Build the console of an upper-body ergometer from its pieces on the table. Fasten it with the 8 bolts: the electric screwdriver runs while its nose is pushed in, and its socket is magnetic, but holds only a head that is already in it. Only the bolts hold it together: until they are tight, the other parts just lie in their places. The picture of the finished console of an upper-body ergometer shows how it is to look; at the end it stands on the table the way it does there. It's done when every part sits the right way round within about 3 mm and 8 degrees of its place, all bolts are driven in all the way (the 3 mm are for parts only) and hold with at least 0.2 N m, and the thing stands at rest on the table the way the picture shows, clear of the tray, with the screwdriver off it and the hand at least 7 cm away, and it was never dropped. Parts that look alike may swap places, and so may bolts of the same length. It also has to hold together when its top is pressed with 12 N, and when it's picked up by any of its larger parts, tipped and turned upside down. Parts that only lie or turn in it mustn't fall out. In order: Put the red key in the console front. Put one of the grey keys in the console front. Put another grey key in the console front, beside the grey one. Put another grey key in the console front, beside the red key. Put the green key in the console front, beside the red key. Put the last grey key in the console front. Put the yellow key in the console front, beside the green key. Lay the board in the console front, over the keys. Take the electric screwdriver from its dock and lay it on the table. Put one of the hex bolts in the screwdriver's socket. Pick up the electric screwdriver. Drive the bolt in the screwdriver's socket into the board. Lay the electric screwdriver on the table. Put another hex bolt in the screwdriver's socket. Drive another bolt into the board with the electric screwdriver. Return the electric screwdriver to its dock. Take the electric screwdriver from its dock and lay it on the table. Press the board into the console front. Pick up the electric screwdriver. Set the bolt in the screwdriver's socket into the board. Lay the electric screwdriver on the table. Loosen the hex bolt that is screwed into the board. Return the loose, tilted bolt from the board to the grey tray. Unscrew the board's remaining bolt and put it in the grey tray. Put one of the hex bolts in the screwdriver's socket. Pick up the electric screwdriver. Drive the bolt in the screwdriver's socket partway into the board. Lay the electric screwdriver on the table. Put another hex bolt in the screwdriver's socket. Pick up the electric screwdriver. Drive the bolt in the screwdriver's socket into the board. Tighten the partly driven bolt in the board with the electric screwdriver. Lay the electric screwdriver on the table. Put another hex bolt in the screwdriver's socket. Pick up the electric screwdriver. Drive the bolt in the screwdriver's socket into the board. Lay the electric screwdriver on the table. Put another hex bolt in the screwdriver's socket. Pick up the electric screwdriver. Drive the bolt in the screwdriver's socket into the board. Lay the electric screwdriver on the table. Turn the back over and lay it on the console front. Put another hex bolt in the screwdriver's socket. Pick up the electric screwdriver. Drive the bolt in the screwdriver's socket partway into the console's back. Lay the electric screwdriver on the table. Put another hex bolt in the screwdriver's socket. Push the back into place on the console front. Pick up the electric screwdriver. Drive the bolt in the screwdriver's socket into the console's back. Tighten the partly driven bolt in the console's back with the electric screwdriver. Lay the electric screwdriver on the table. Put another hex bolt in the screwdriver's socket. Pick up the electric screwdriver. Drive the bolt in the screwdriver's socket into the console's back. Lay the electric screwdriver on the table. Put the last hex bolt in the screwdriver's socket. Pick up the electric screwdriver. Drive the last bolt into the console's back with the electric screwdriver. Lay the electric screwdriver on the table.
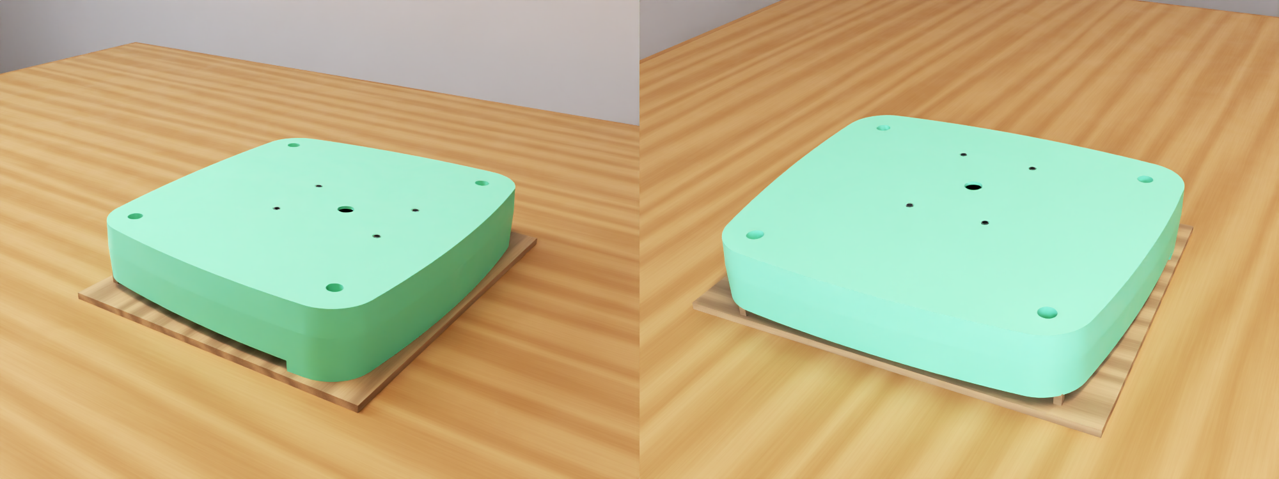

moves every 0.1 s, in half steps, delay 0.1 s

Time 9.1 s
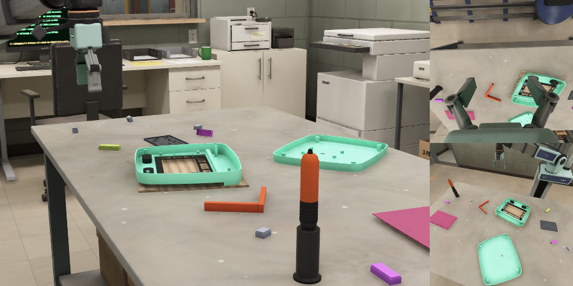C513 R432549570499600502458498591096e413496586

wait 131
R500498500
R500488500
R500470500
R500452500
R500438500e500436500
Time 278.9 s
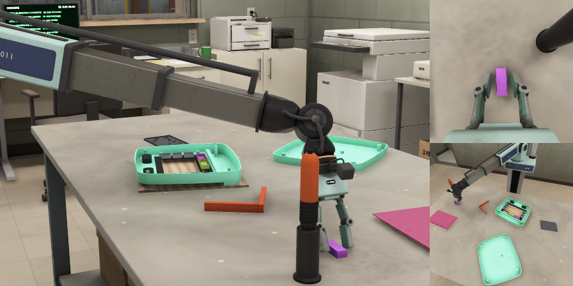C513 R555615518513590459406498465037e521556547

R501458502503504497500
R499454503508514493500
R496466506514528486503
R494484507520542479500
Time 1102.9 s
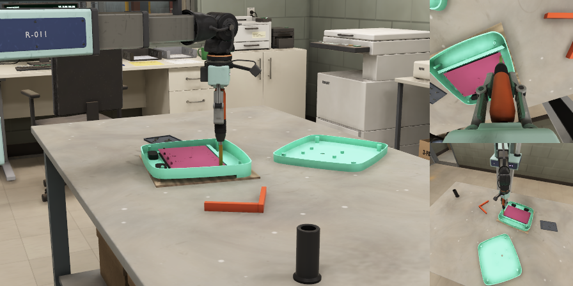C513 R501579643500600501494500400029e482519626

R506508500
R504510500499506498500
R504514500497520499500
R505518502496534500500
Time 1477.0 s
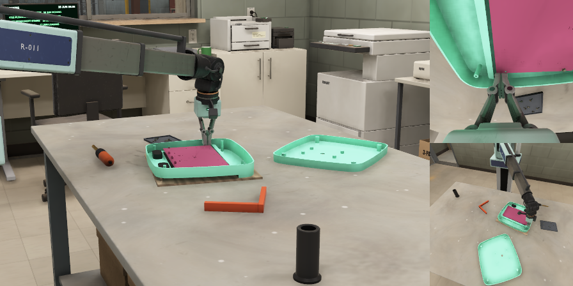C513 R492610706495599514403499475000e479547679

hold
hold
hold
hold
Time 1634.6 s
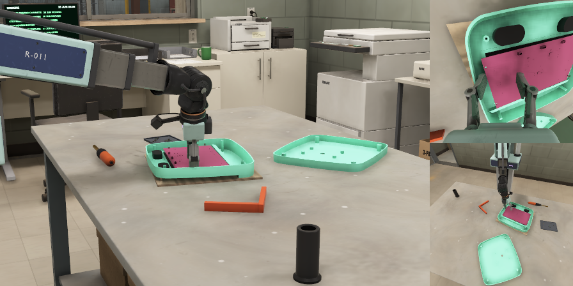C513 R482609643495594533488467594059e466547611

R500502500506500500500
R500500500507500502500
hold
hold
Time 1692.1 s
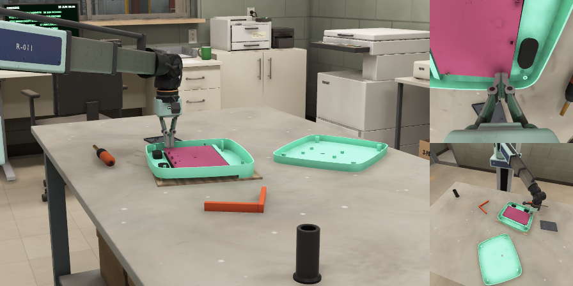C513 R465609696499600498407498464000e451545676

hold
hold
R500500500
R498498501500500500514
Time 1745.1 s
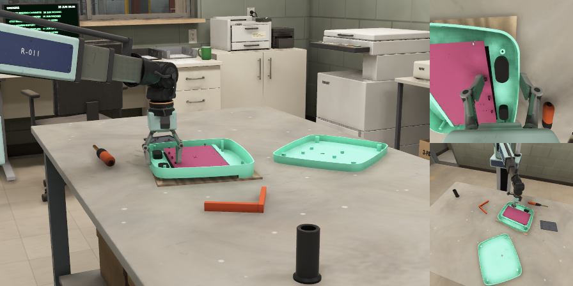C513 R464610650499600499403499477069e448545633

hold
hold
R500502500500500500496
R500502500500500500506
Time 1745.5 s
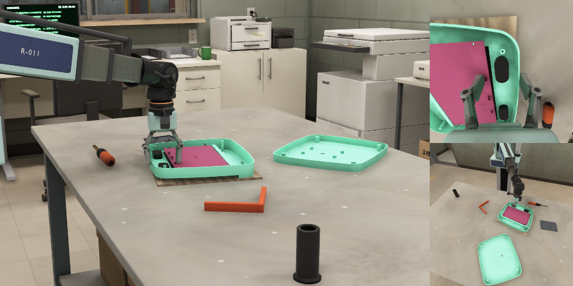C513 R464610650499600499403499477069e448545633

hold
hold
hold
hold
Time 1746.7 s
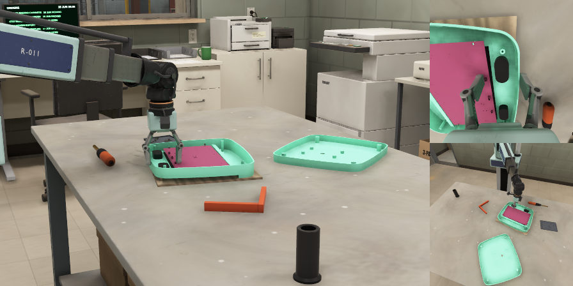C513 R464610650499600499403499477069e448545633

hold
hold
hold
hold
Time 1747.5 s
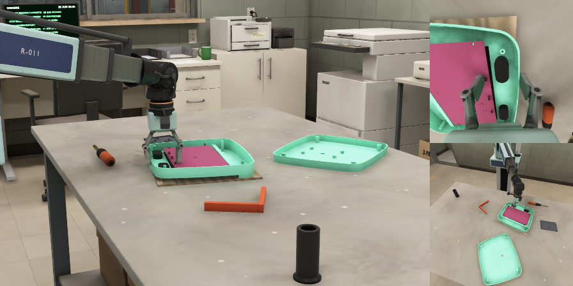C513 R464610650499600499403499477069e448545633

hold
hold
hold
hold
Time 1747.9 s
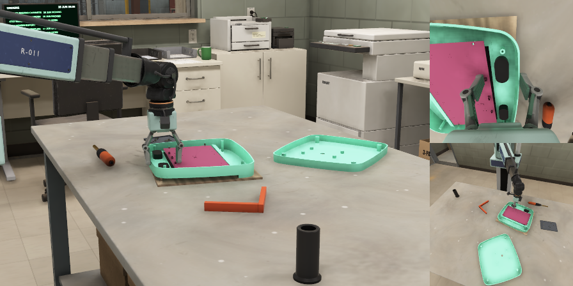C513 R464610650499600499403499477069e448545633

hold
hold
hold
hold
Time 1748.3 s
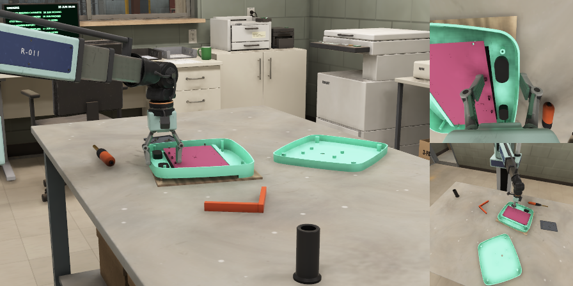C513 R464610650499600499403499477069e448545633

hold
hold
hold
hold
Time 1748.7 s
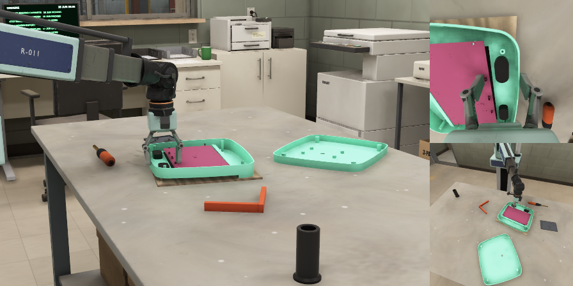C513 R464610650499600499403499477069e448545633

hold
hold
hold
hold
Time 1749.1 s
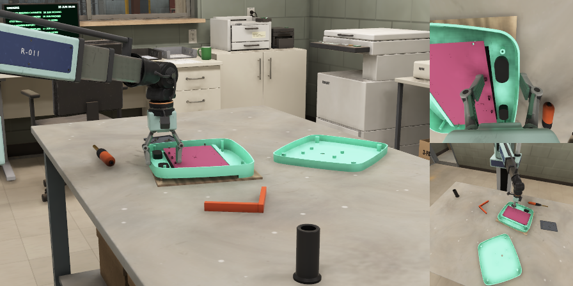C513 R464610650499600499403499477069e448545633

hold
hold
hold
hold
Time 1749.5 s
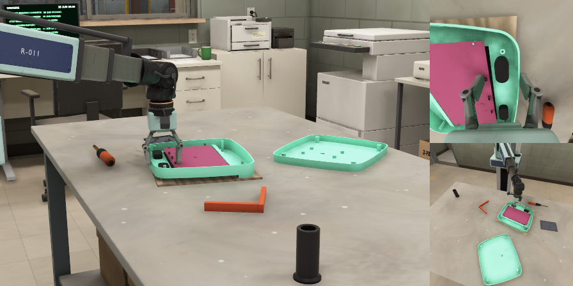C513 R464610650499600499403499477069e448545633

hold
hold
hold
hold
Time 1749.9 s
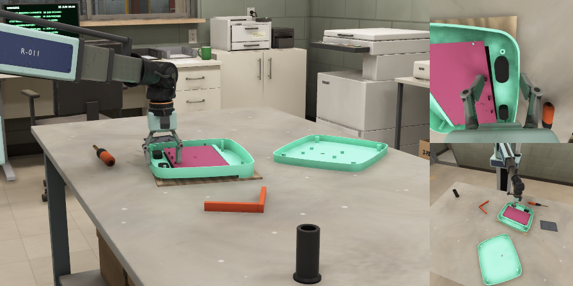C513 R464610650499600499403499477069e448545633

hold
hold
hold
hold
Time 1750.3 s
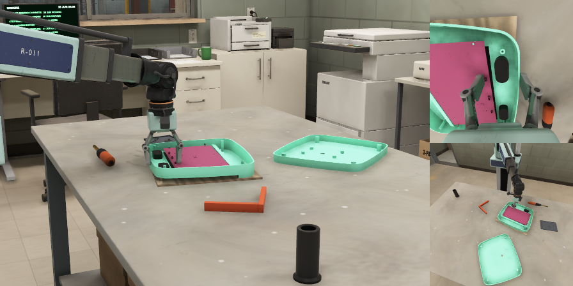C513 R464610650499600499403499477069e448545633

R500502500501500502490
hold
hold
hold
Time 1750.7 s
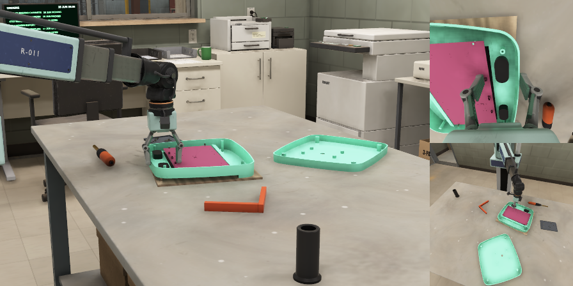C513 R464610650499600499403499477069e448545633

hold
hold
hold
hold
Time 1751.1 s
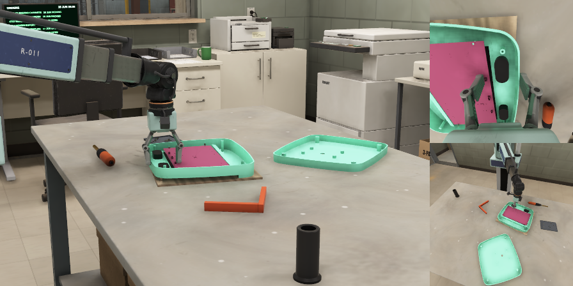C513 R464610650499600499403499477068e448545633

hold
hold
hold
hold
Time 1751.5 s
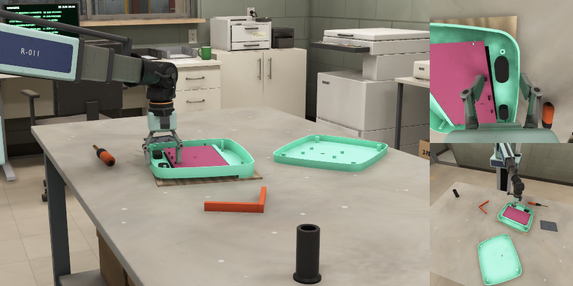C513 R464610650499600499403499477068e448545633

hold
hold
hold
hold
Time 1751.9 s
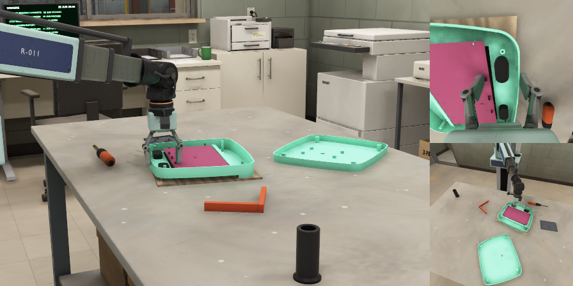C513 R464610650499600499403499477068e448545632

hold
hold
hold
hold
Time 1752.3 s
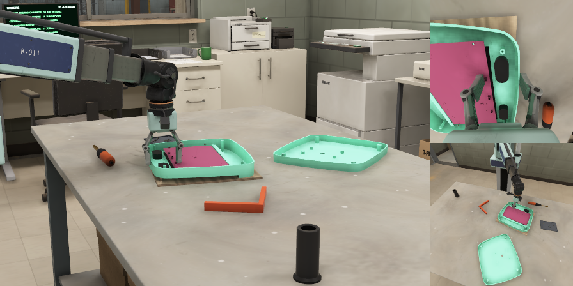C513 R464610650499600499403499477068e448545632

hold
hold
hold
hold
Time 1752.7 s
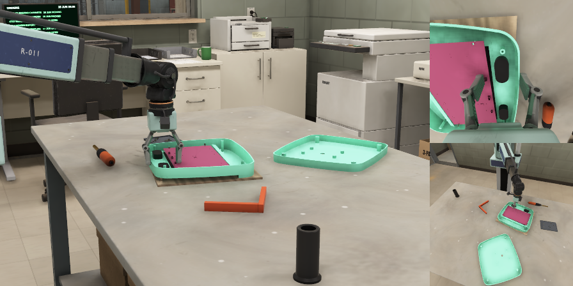C513 R464610650499600499403499477068e448545632

hold
hold
hold
hold
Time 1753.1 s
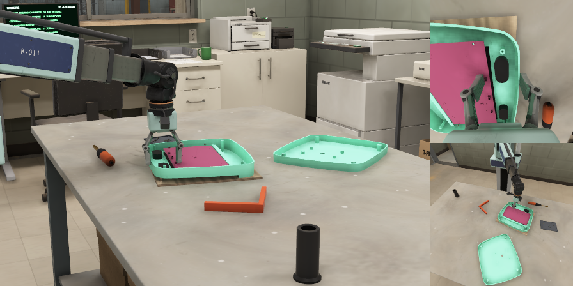C513 R464610650499600499403499477068e448545632

hold
hold
hold
hold
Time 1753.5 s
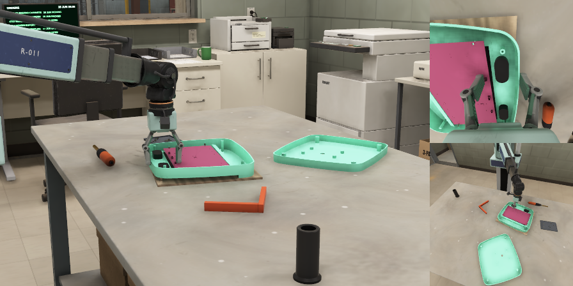C513 R464610650499600499403499477068e448545632

hold
hold
hold
hold
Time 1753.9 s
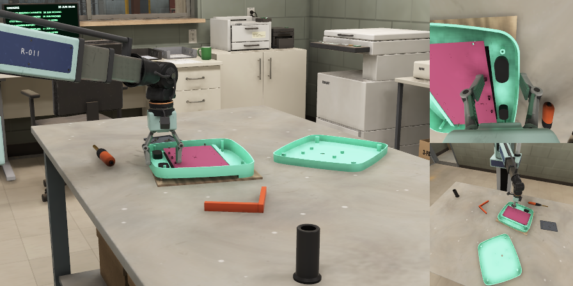C513 R464610650499600499403499477068e448545632

hold
hold
hold
hold
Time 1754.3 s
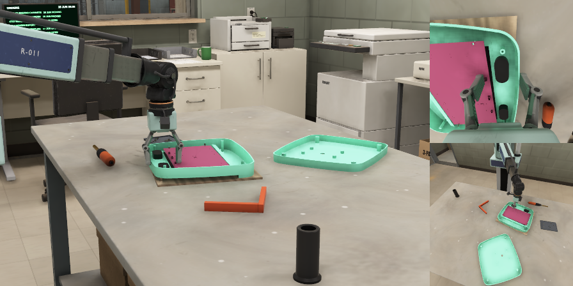C513 R464610650499600499403499477068e448545632

hold
hold
hold
hold
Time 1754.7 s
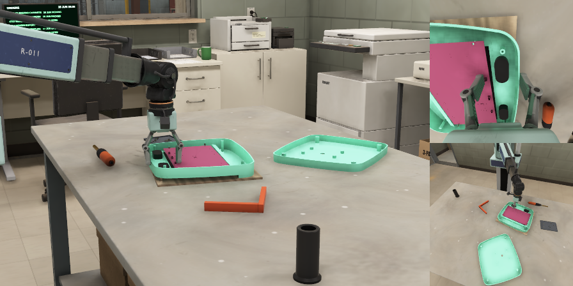C513 R464610650499600499403499477068e448545632

hold
hold
hold
hold
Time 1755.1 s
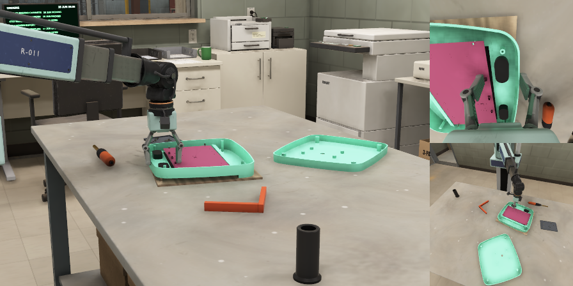C513 R464610650499600499403499477068e448545632

hold
hold
hold
hold
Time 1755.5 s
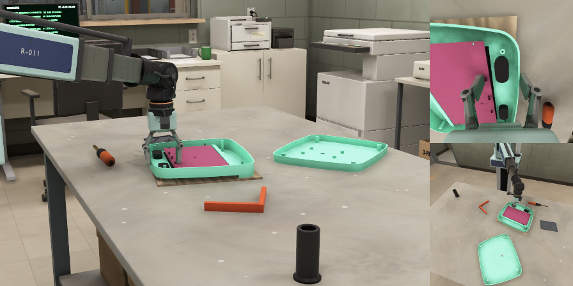C513 R464610650499600499403499477068e448545632

hold
hold
hold
hold
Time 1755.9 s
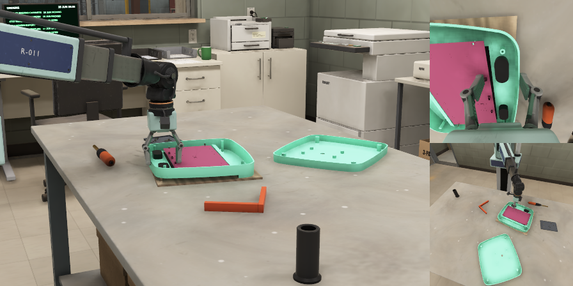C513 R464610650499600499403499477068e448545632

hold
hold
hold
hold
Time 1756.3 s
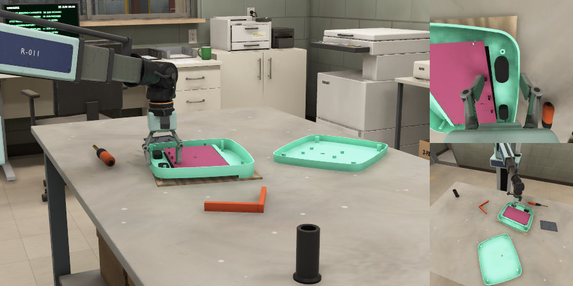C513 R464610650499600499403499477068e448545632

hold
hold
hold
hold
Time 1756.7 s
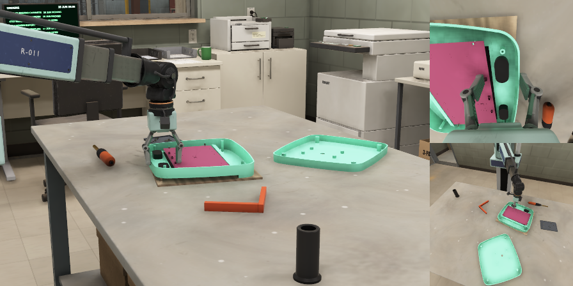C513 R464610650499600499403499477068e448545632

hold
hold
hold
hold
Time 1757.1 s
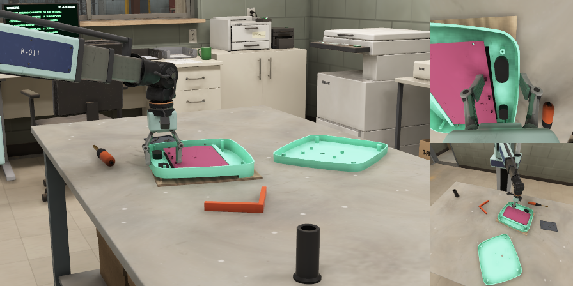C513 R464610650499600499403499477068e448545632

hold
hold
hold
hold
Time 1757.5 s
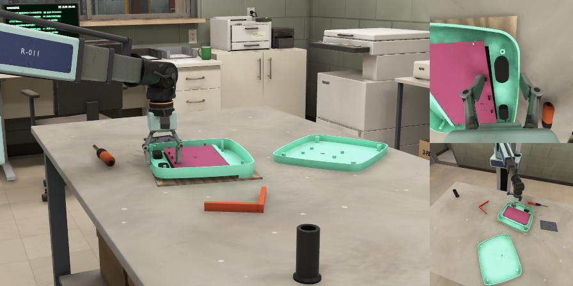C513 R464610650499600499403499477068e448545632

hold
hold
hold
hold
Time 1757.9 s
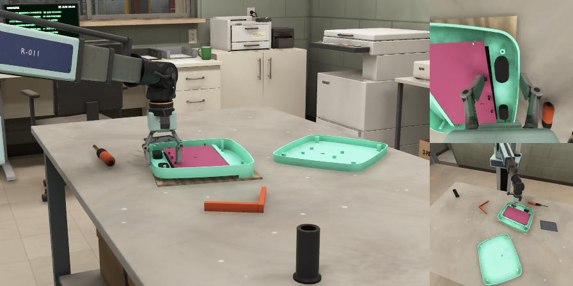C513 R464610650499600499403499477068e448545632

hold
hold
hold
hold
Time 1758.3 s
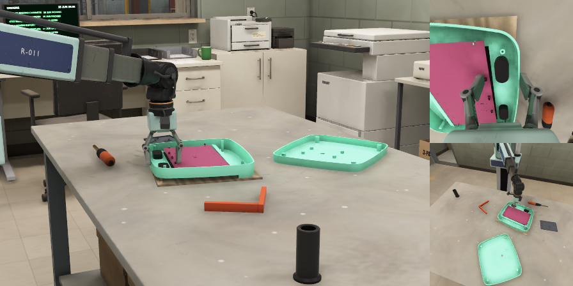C513 R464610650499600499403499477068e448545632

hold
hold
hold
hold
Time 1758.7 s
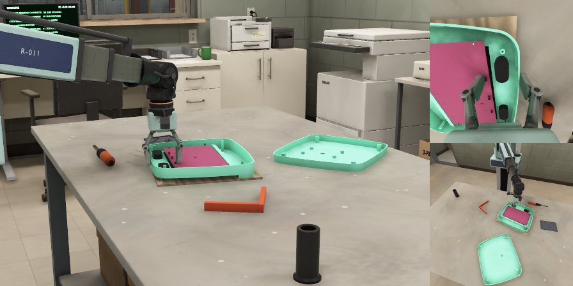C513 R464610650499600499403499477068e448545632

hold
hold
hold
hold
